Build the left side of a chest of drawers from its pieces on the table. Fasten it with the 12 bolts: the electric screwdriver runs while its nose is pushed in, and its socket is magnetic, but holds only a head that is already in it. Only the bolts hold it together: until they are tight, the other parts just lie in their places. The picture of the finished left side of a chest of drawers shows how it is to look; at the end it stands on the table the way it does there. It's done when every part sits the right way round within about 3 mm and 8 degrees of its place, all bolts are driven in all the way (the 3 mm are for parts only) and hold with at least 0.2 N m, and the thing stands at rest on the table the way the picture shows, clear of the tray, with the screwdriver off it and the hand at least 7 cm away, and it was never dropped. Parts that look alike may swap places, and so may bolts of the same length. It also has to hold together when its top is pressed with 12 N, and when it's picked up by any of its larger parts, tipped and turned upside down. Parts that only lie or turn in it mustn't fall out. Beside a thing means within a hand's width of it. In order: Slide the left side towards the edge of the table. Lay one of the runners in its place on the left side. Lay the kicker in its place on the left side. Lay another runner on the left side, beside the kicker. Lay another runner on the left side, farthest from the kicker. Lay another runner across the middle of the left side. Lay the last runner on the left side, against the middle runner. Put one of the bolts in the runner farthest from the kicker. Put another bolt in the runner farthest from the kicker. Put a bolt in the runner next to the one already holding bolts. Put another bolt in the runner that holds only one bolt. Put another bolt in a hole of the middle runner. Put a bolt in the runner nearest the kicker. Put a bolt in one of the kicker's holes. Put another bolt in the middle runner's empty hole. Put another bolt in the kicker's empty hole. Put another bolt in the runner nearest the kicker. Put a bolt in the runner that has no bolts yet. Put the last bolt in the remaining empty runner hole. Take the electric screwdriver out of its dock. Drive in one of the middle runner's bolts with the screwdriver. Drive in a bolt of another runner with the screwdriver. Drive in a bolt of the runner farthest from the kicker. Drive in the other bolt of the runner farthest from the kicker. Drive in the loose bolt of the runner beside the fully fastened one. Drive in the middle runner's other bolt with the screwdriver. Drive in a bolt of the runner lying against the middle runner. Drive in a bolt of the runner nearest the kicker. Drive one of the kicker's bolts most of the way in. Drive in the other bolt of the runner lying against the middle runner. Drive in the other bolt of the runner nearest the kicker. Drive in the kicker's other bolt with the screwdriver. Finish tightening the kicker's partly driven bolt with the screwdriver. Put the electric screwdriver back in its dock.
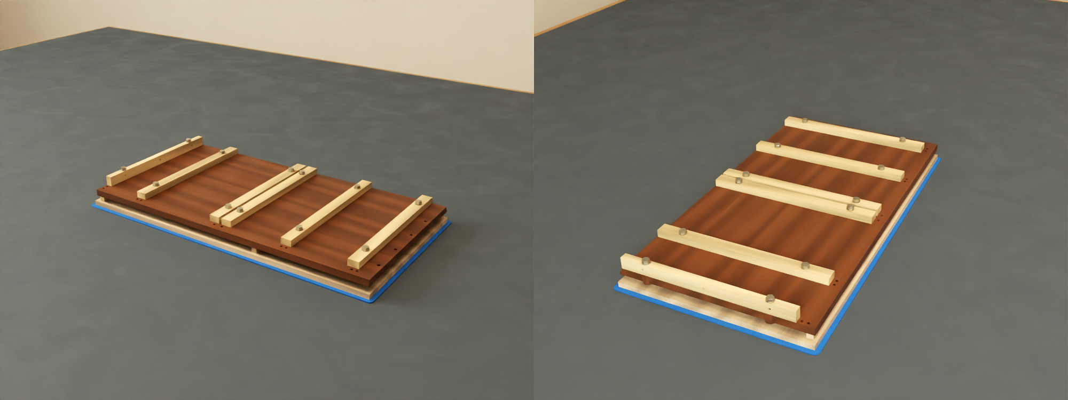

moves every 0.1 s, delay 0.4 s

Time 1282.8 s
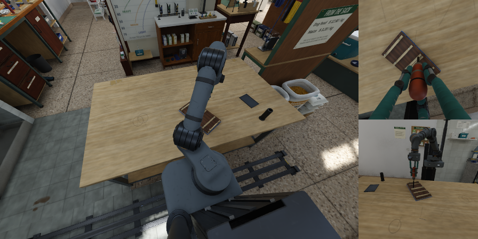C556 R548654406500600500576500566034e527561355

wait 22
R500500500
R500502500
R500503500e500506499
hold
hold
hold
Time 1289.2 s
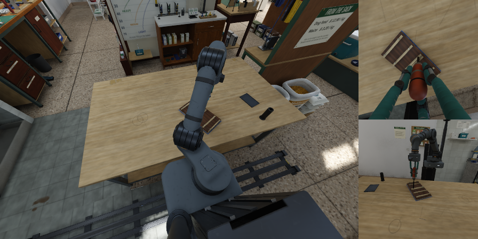C556 R548653406501600501576499566034e527560354

hold
hold
hold
hold
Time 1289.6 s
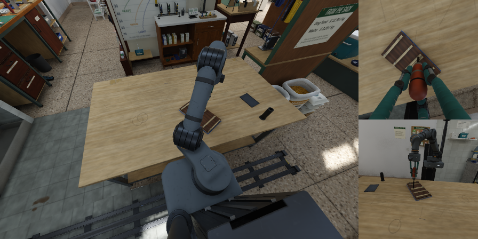C556 R548653406501600501576499566034e527560354

hold
hold
hold
hold
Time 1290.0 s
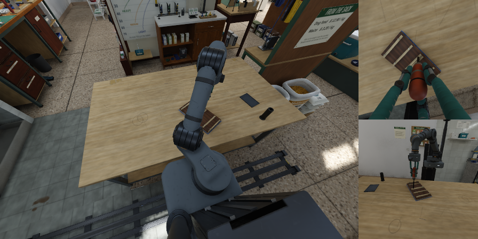C556 R548653406501600501576499566034e527560354

hold
hold
hold
hold
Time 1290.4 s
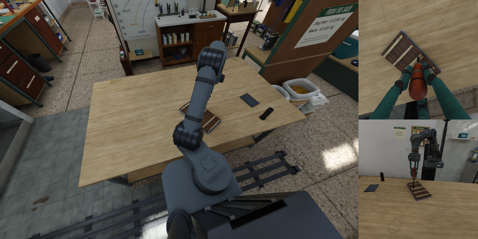C556 R548653406501600501576499566034e527560354

hold
hold
hold
hold
hold
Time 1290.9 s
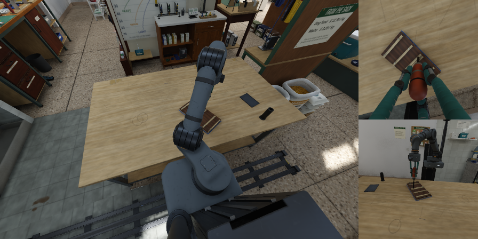C556 R548653406501600501576499566034e527560354

hold
hold
hold
hold
